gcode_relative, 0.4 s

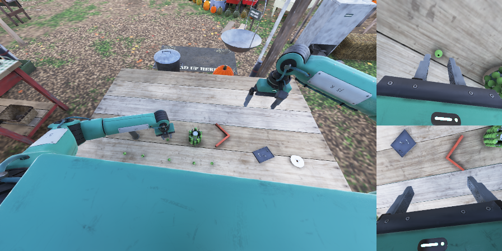R 539 -266 358, 0 1 -100, 0 100 1, 110. L 474 192 51, 0 0 -100, 36 -93 0, 36. Base. Camera 124 8 791, 52 6 -85, 12 -99 0

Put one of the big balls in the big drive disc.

T2 G91 G1 X0.0 Y0.5 Z-5.4
